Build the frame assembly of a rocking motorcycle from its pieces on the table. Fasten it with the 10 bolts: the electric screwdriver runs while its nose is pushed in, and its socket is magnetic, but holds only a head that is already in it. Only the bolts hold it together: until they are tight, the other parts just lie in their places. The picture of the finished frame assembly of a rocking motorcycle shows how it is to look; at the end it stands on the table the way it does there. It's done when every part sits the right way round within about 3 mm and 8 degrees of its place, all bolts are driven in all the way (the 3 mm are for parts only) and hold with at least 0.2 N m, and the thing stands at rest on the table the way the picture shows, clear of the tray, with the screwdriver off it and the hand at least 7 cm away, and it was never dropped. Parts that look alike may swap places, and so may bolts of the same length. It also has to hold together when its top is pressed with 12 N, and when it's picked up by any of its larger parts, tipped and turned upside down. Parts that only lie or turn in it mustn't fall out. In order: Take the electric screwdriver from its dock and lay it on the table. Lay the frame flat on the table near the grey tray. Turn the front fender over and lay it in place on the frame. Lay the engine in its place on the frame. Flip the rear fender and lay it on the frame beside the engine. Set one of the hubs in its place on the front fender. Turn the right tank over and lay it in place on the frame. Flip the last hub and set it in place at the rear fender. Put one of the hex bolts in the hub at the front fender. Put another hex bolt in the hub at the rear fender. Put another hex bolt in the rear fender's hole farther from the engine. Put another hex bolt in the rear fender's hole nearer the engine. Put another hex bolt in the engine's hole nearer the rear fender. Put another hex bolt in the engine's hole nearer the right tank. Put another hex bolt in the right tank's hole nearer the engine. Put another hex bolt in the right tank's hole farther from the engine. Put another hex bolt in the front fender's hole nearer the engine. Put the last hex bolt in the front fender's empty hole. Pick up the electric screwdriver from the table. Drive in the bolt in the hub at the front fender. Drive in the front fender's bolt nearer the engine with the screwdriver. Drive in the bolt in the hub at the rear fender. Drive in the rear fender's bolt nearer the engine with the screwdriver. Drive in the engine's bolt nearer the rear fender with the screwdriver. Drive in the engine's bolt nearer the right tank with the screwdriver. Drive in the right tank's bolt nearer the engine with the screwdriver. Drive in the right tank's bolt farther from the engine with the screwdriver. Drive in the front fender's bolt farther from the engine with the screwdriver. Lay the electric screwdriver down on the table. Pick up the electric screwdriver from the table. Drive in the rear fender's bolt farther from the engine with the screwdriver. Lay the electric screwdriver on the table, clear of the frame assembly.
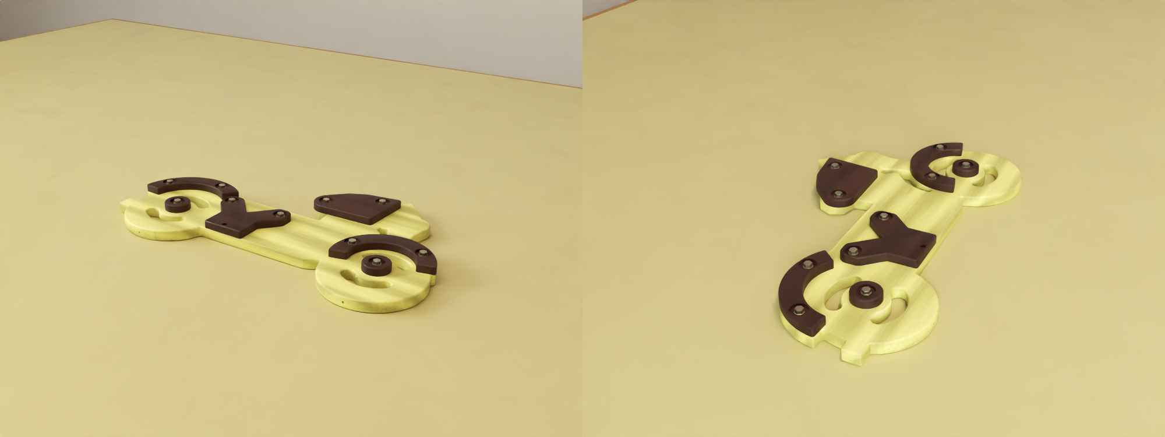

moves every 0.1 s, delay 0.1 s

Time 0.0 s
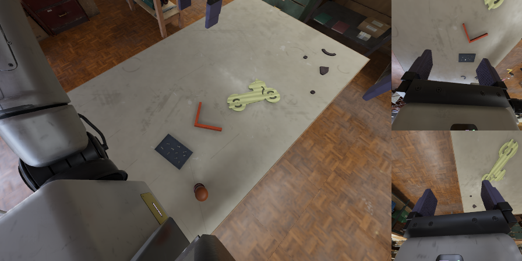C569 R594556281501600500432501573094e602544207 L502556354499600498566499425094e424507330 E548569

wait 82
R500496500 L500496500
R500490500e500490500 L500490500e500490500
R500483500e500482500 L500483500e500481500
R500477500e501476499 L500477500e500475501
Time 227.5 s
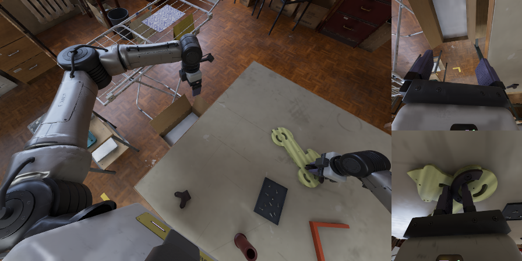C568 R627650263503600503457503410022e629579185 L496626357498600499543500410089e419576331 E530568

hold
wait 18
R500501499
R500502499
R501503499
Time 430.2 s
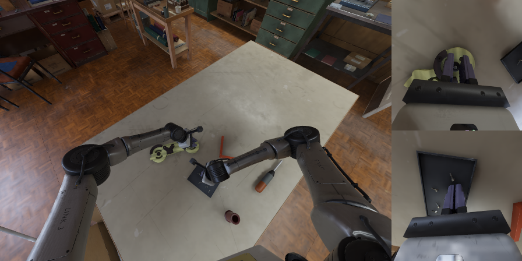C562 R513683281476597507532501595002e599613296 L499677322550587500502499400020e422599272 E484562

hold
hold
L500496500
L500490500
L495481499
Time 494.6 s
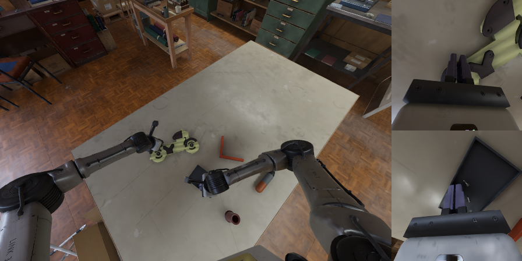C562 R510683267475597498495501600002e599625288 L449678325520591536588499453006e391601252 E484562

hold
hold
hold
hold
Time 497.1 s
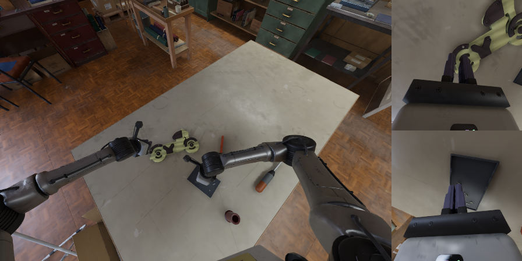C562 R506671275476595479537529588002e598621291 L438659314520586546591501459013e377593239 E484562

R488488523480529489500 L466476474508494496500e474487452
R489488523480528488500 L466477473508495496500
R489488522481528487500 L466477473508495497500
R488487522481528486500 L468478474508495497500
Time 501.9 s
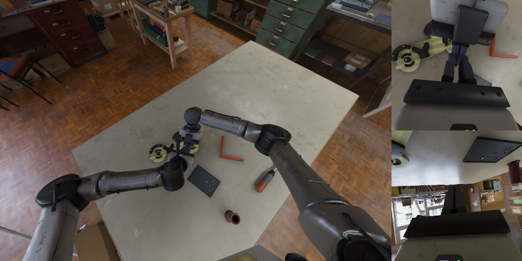C562 R492655300481571432597502475002e574617301 L490646301518571567597499474013e402614253 E484562

L501504503
hold
L500501501
L500500500500500500487
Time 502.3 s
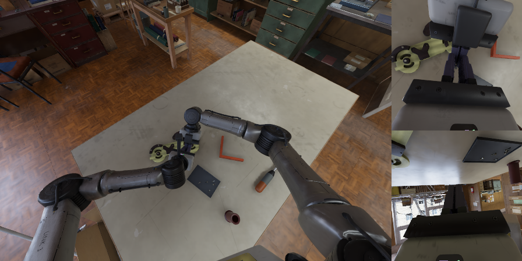C562 R492655300481571432597502475002e574617301 L490647302518572567597500474013e402615254 E484562

hold
hold
hold
hold
R500500500
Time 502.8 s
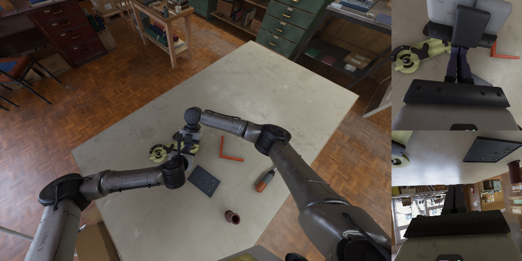C562 R492655300481571432597502475002e574617301 L490647302518572567597500474006e402615254 E484562

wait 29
R500500500500500500514
R500500500500500500508
hold
hold
hold
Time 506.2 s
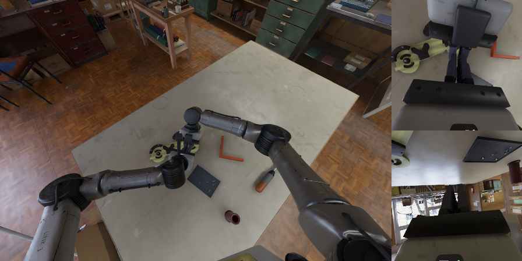C562 R492655300481571432597502475009e574617301 L490647302518572567597500474006e402615254 E484562

hold
R501499501
R502497505
R505494510501501499504
R514490517503504496500 L498501502499499500500
R525488521506508491511 L494504503498496499500e498498500
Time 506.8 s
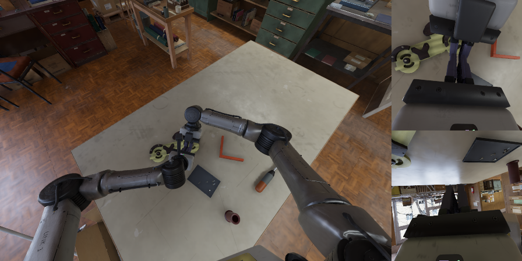C562 R493654302481571432597502475009e574616301 L490647302518572567597500474006e402615254 E484562

R536490521510514486500 L489507506496493499500
R544493518513518483506 L484511509494491498500
R548494517514521483500e545478498 L478514512492487498500
R549493518515523484503 L473517514491484498500
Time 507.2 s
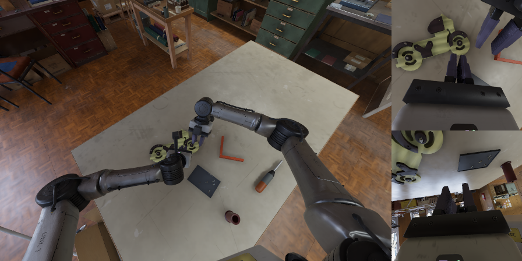C562 R507649311484583446589489457026e587609302 L486650305513575564598497483006e401614253 E484562

R549492518515523486500 L471517515491483499500
R548492517515523487500 L470517514491482499500
R547493516516524487500 L470516514492482499500
R547493515516524489500 L470517515492482499500
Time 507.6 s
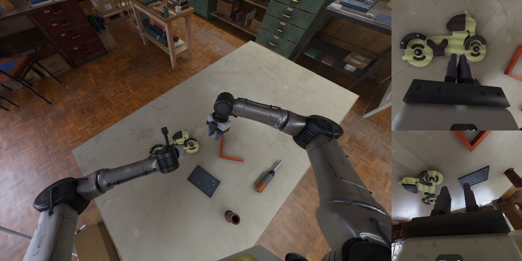C562 R530646319490596474562486423029e609599298 L472658311499584554599494512006e400617250 E484562

R544492515515522491500 L471517514493482500500e501501501
R539493513513520494500 L472517514493482500500
R527494510510515496500 L474515512494484501500
R516497506506510498500 L478514510496486501500
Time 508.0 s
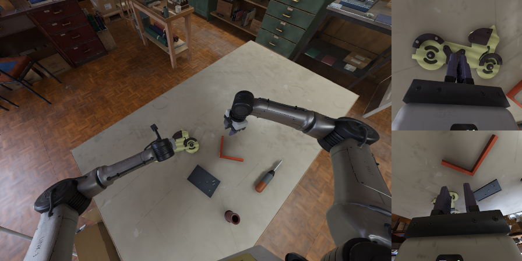C562 R546644324496600495536497407029e620594292 L461664317487589544594496535006e400617250 E484562

R505501499502508499500 L483514508497489501500
R498504492499510500500 L488514506498493501500
R491508482497517501500e499504499 L494513503499496500500
R487511474496524502500 L497511502
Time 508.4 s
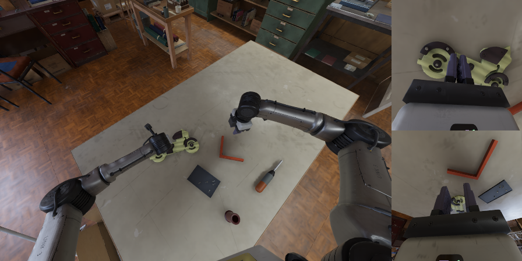C562 R548644323497600500518500402029e623594290 L453671320479591536586499551006e402619250 E484562

R484513468495530502500 L499509501
R483514466494533501500 L500507500
R483515465492534500500 L501504500
R483516465492534500500
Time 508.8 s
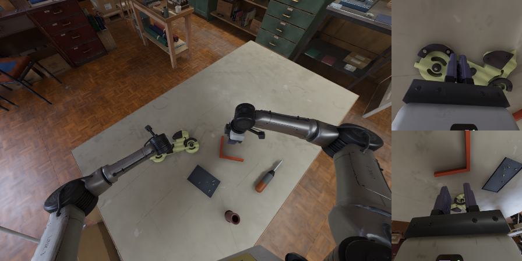C562 R542649312495600495480494402029e622599289 L453675321479591536586499551006e403620250 E484562

R483515465492534499500 L500500500
R484515464491534498500
R484515464491534497500e493517496
R484515464491534497500
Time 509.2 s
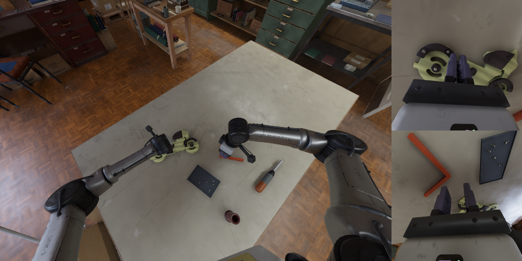C562 R534655297491599486436484425029e619607287 L453675321479591536586499551006e403621250 E484562

R483515464491534497500
R484516464491534497500
R483516464490533496500
R483516465490533496500
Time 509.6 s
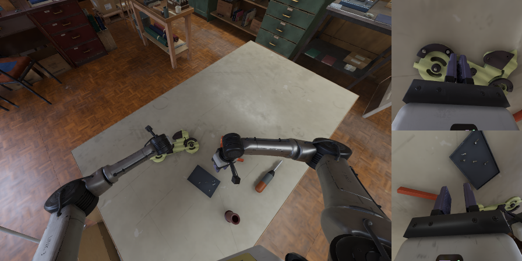C562 R527662282487597479407481468029e616616284 L453675321479591536586499551006e403621250 E484562

R482515466489533495500
R483514466489533494500
R483514466488532493500
R483515467489529493500
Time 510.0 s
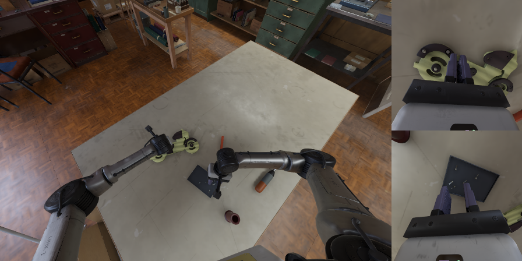C562 R519669268482594471403487518029e611627278 L453675321479591536586499551006e403621250 E484562

R487518474491523494500e491520485
R491519482493516496500
R496516491496509498500
R499512497
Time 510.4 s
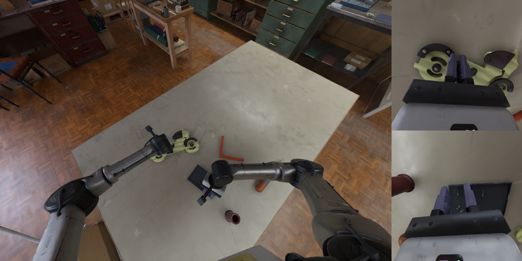C562 R514676257479591465414500551029e607636271 L453675320479591536586499551006e403621250 E484562

R500507500
hold
hold
hold
hold
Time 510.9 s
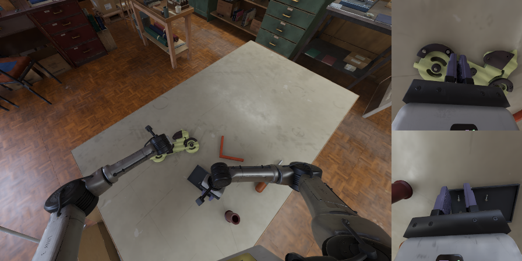C562 R514679257478591464416501554029e607637270 L453675321479591536586499551006e403621250 E484562

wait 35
R500500500500500500482
L500501500
L500502501
L500503501
hold
R500502500 L500502500
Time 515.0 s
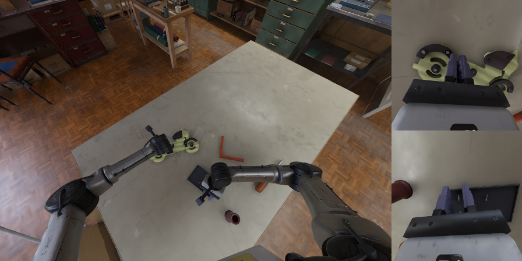C562 R514679257478591464416501554019e607637270 L453676321479591536586499551006e404621250 E484562

R500503500 L500502500
R500504500500501500500 L500503500
R500505500
R500505501 L500503500
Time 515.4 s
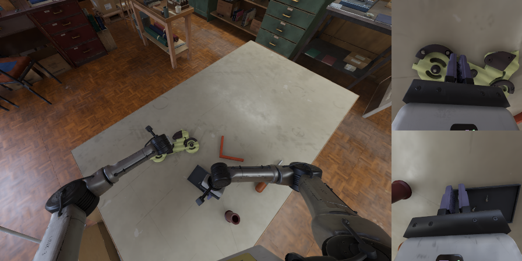C562 R513680257478591464416501554011e607637269 L453676321479591536586499551006e404621250 E484562

R500504500
hold
R500501500
hold
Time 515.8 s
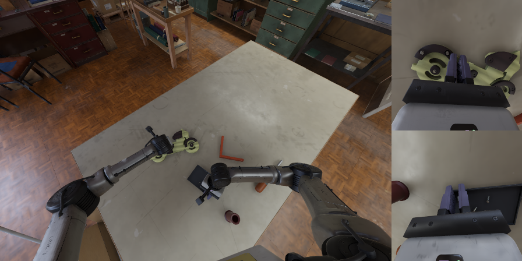C562 R514682257478591464416501554011e607637269 L453677321479591536586499551006e404621250 E484562

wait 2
R500501500500500500489
hold
L500501500
hold
L500502500
hold
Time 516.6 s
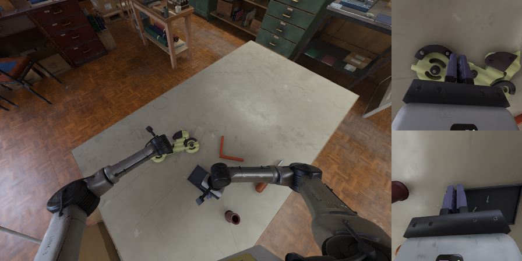C562 R513682257478591465416501554002e607637269 L453677321479591536586499551006e404622249 E484562

L500502500
hold
hold
hold
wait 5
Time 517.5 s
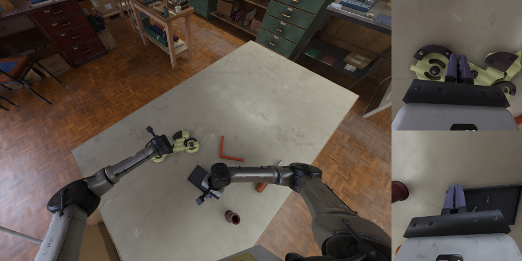C562 R513682257478591465416501554002e607637269 L453678321479591536586499551006e404622249 E484562

hold
hold
hold
hold
L500500500500500500514
L500500500500500500507
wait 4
R500498499
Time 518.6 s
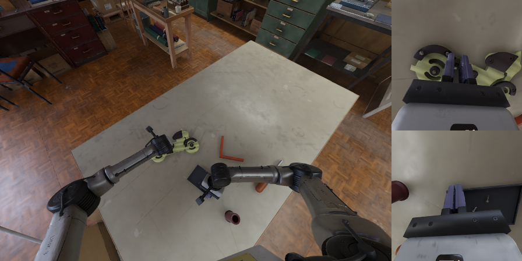C562 R513682257478591465416501554002e607637269 L453678321479591536586499551013e404622249 E484562

R500492499
R499485501501498501500
R496480505503493504500
R492480510505485508500 L500498500
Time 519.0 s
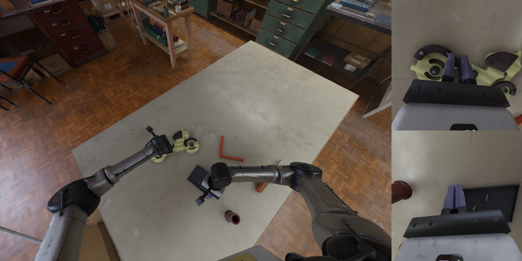C562 R513678257478591465415499552002e607636271 L453678321479591536586499551013e404622250 E484562

R487484516509477512500 L500494500
R484489519511472515500 L500487499500501500500
R483491519512470516500 L502478498499503499500e492488504
R484491519513470515500 L504475496498510498500
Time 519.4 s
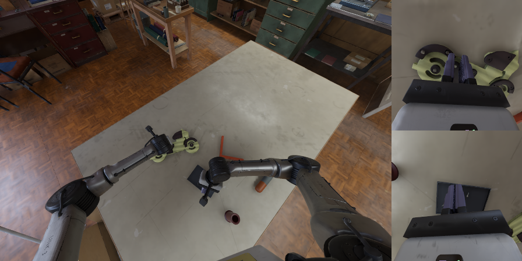C562 R508672262473591468405481524002e604633276 L453675321480591536586499551013e403621250 E484562

R483491519514471514500 L506478492498520496500
R482491519515471514500 L509483487498527493500
R482491519516470514500e489487518 L510485484498530492500
R484490520516470513500 L511485485500531493500
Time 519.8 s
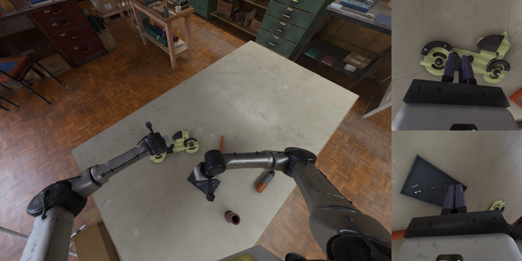C562 R501667270466590474411460477002e600629283 L456666318495593537596495527013e396615248 E484562

R485490521516471513500 L511485486504531493500
R485490520516471513500 L511485486506530493500e480487486
R484491519517471513500 L510485484507530492500
R484491520517471512500 L510484485508529492500
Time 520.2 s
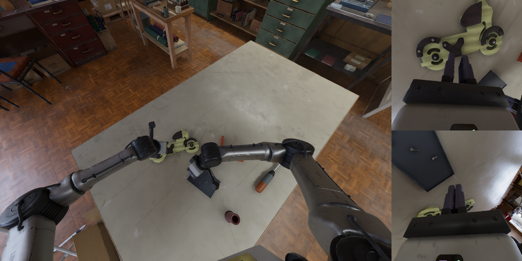C562 R494663278459589479440457433002e596624290 L461659311521591537597485482013e387610243 E484562

R484490520517471512500 L510485486508529492500
R484489519518471512500 L510485486509529493500
R484489519519471511500 L510485485511529492500
R484490519519473510500 L510484484512528492500
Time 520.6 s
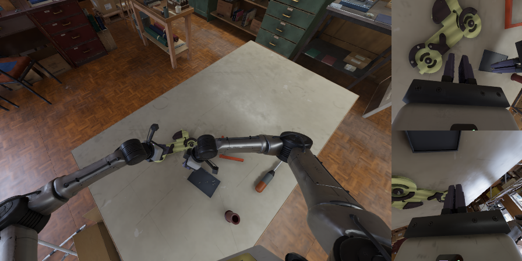C562 R487658286451585483488474404002e592618296 L466652304549581532575480436013e379604236 E484562

R484491517518475509500 L510484485514526491500
R487493515516479508500 L511484486516525491500
R492495510511486505500 L511485486517523491500
R496497505506493503500 L513489488515519492500
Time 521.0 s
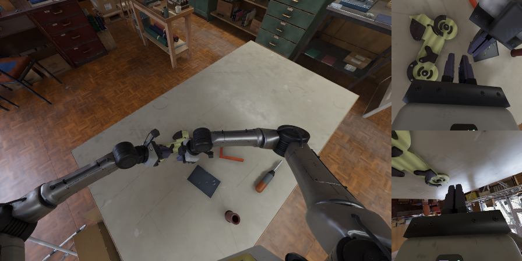C562 R482655293446583486521496402002e589615299 L470646299568569526547487413013e377603233 E484562

R499499502503497501500 L515496493511514494500
L515502498507509496500
R501500500500500500500 L513505501e506505507
R500500500 L508505501
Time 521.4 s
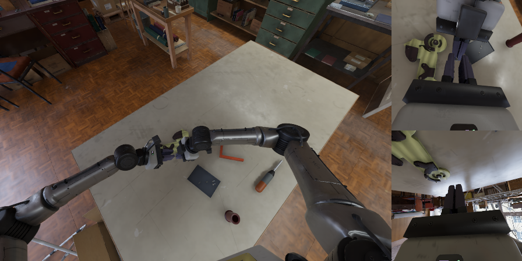C562 R481655294445582487527503404002e588614300 L476643295579558520526499403013e378606232 E484562

L503502501
hold
hold
hold
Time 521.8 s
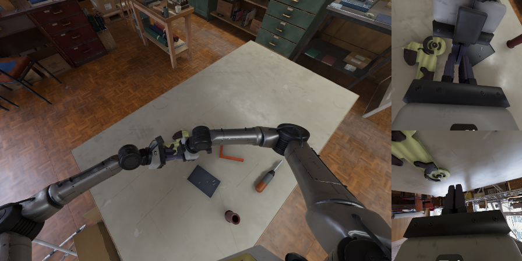C562 R481655294445582487527503404002e588614300 L478644296579558520525500403013e379606233 E484562

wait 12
L501501500
L502502500
L503502500
L505502500
L506503500
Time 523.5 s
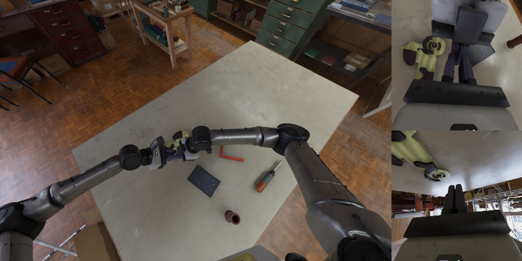C562 R481655294445582487527503404002e588614300 L479645296579558520525500403013e379607234 E484562

L505503501500499500500
L503502501
hold
hold
